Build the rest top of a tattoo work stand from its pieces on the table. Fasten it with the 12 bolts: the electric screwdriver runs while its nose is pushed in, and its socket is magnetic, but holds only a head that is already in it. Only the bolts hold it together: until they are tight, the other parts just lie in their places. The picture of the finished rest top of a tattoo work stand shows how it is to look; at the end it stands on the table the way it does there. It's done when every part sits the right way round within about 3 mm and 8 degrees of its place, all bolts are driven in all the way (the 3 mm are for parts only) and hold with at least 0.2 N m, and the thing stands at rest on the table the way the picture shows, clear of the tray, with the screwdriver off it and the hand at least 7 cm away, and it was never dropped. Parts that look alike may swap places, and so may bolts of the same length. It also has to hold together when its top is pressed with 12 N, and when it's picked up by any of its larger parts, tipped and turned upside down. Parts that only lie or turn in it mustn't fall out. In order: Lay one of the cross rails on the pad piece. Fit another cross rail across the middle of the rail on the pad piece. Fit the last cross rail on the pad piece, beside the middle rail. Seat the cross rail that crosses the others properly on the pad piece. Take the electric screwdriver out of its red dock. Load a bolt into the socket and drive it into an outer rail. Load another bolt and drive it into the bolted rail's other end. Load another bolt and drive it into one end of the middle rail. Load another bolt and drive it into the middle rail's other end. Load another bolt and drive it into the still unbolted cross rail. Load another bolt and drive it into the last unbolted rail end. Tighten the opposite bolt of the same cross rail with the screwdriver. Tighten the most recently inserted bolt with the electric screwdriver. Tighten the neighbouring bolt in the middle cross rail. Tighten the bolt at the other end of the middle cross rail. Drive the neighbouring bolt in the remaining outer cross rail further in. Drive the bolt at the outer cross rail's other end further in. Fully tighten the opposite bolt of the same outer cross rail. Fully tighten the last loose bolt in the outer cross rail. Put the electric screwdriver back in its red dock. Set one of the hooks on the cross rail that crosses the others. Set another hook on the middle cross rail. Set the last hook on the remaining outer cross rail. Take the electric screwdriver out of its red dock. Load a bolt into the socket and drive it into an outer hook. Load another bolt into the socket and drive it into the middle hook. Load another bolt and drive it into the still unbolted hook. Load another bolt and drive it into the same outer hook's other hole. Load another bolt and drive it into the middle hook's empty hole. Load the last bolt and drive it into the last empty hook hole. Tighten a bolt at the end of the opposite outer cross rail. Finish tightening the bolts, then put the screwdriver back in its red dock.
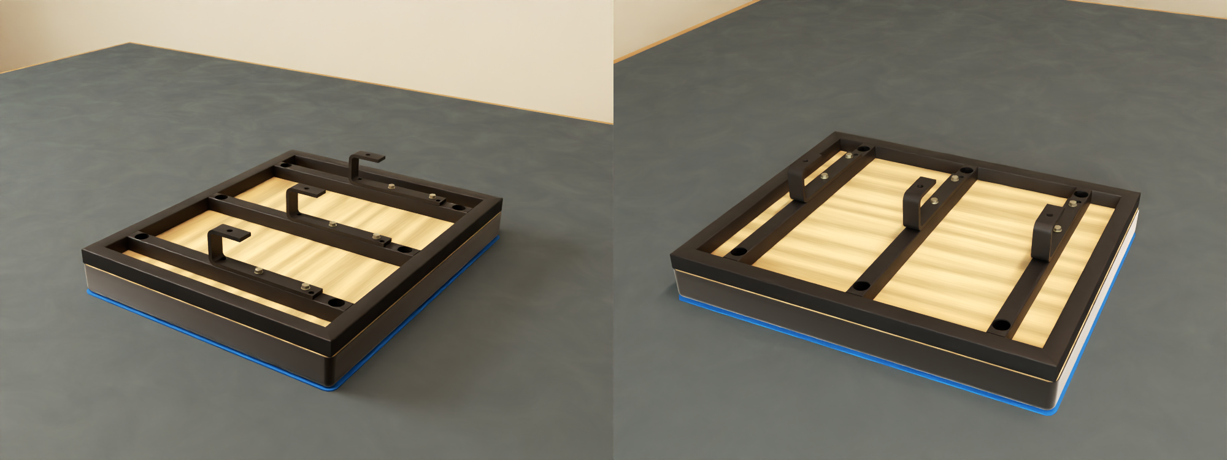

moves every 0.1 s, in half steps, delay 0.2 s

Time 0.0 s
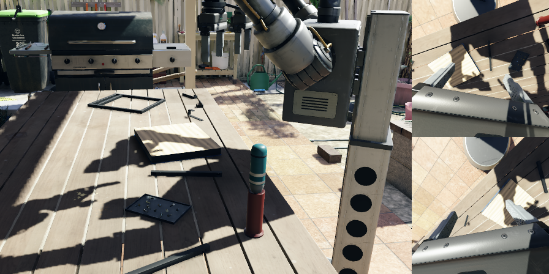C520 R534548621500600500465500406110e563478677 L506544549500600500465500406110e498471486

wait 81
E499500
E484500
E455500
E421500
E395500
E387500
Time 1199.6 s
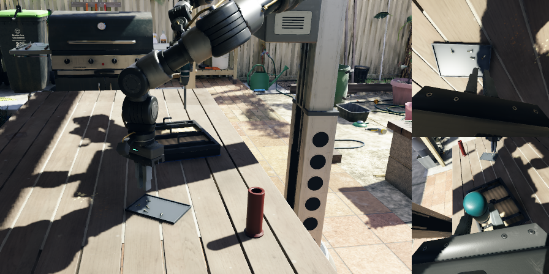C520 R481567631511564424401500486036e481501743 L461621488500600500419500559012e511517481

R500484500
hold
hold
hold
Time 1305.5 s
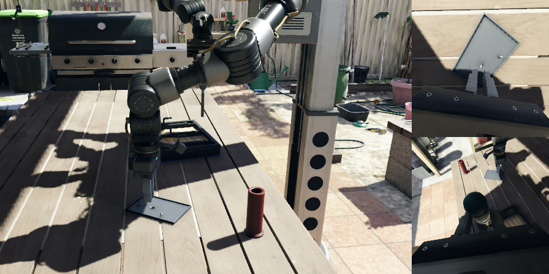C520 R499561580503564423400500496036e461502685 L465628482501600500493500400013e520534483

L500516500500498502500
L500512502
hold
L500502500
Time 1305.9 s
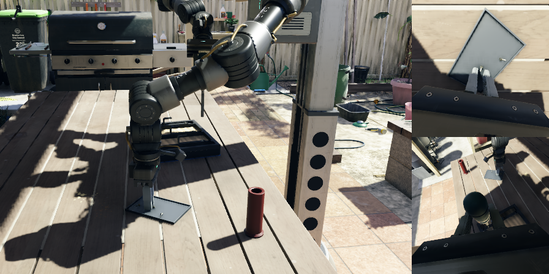C520 R499561580503564423400500496036e461502685 L465632481500600500494500400013e519535485

hold
L500502500500500500497
hold
hold
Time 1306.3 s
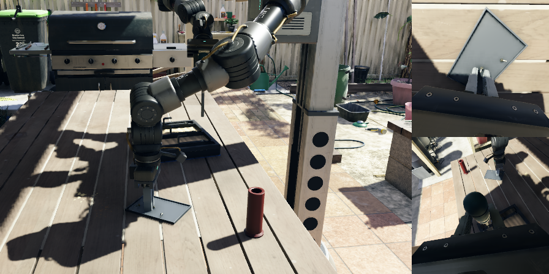C520 R499561580503564423400500496036e461502685 L465633481500600500495500400013e519536485

L500502500500500500497
hold
L502502498500500500497
hold
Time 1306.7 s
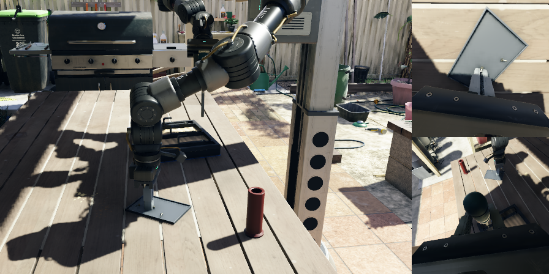C520 R499561580503564423400500496036e461502685 L465633482500600500495500400004e519536485

hold
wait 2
L502502500500500500508
hold
hold
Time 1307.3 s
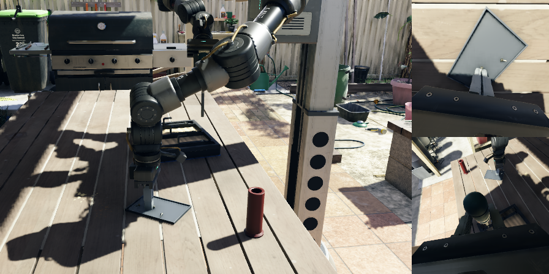C520 R499561580503564423400500496036e461502685 L465633481500600500495500400001e519536485

hold
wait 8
L502494500
L502484500
L502470500500504500500
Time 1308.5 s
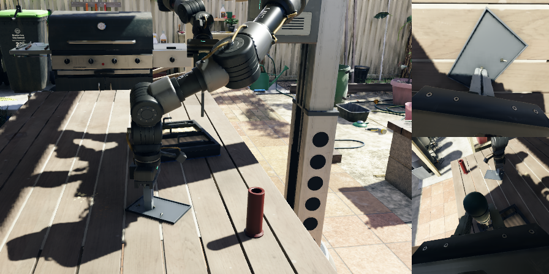C520 R499561580503564423400500496036e461502685 L465633481500600500495500400002e519536485

R500496500 L503460506500510502500
R499494492 L506456518503524508500
R498492478 L511460531506540516500
R496486458 L517472545508562523500
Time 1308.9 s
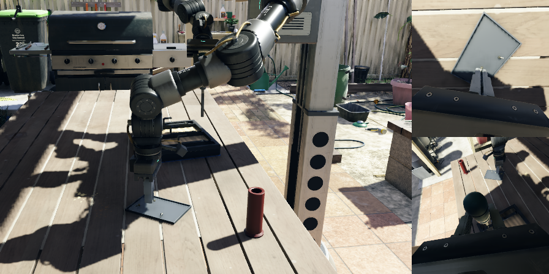C520 R499560580503564423400500496036e461502685 L465627482499600500490500400002e521534483

R492482441500498500500 L520482556507578529500
R488478423500496500500 L523488564503586534500
R485476415 L523488568502588538500
R486474419e509474429 L523486568498588542500
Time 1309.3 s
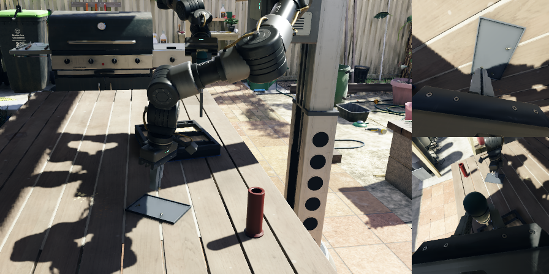C520 R497558569504564424400500494036e461499674 L469622493482598509443497418002e536529473

R487476433500498500500 L523486566493588545500
R491482453 L525486568487586548500e554476478
R495488472 L525486568483584550500
R497494488 L523484568479580552500
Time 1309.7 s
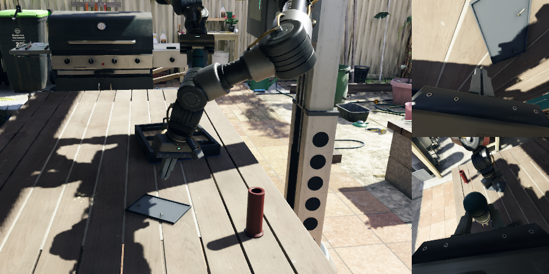C520 R494554554505565424400500493036e462495662 L474619506463591521411472464002e548525468

L523484568476578557500
L525486564472574559500
L527486564468572560500
L527484564464566562500
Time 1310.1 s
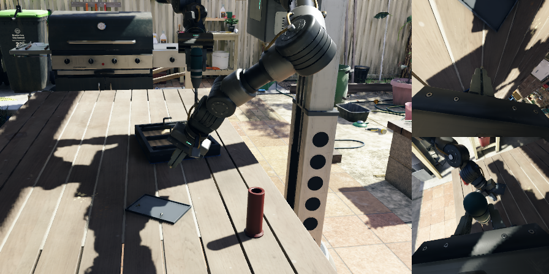C520 R494553553505565424400500493036e463495661 L478616517448580531419443512002e555524467

L525482566462562564500
L527484566459560567500
L527484564455556569500
L527484564451550569500
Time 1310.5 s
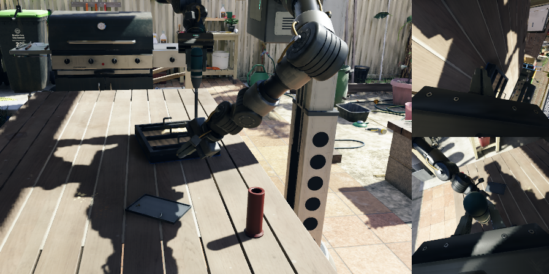C520 R494553553505565424400500493036e463495661 L483613532433561541470427561002e562528468

L527482564449546570500
L527482564447542572500
L526484562447536572500
L526486558451530567500e516552535
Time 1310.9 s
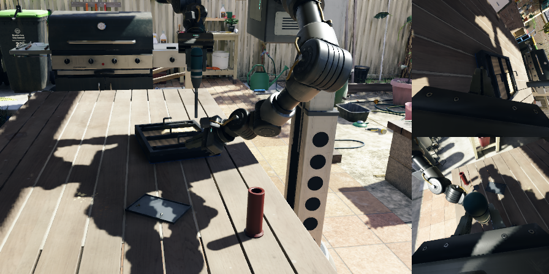C520 R494553553505565424400500493036e463495661 L489609544422542547524451584002e567537473

L523486550456522559500
L516488537466516544500
L511494525479510528500
L505496512489504515500
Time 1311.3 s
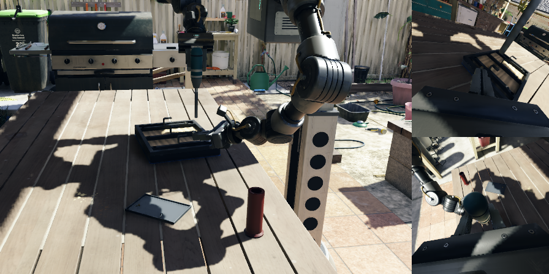C520 R494553553505565424400500493036e463495661 L493607554417524550550493586002e570546478

hold
hold
hold
hold
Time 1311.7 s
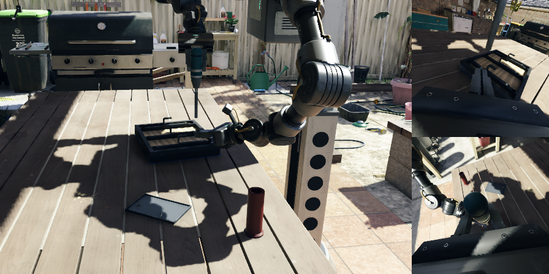C520 R494553553505565424400500493036e463495661 L494606555416521551552500585002e570547480

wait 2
R504506498
R507514493
R509526489
R509532487498500500500
R507530489
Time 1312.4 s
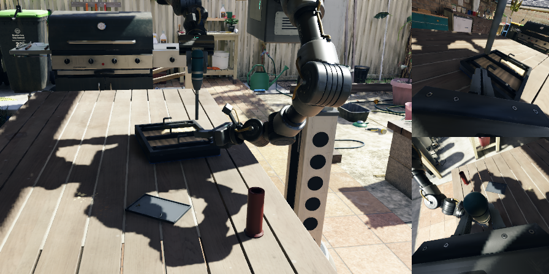C520 R495556551505565424400500493036e463497659 L494606555416521551552500585002e570547480

R506520495
R502510500
hold
hold
